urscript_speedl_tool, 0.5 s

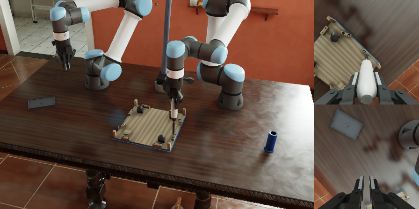R -477 799 1555, 0 100 0, 70 0 71, 11. L 84 849 1267, 1 100 0, 45 0 -89, 29. Camera 1075, 0 56 83, 100 -1 0

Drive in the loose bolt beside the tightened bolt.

speedl(in_tool([0.000, 0.000, 0.000, 0.00, 0.00, 0.00]), a=5) # right
rq_move(221) # right
speedl(in_tool([0.006, -0.019, -0.004, -0.01, 0.00, 0.00]), a=5) # left
rq_move(196) # left
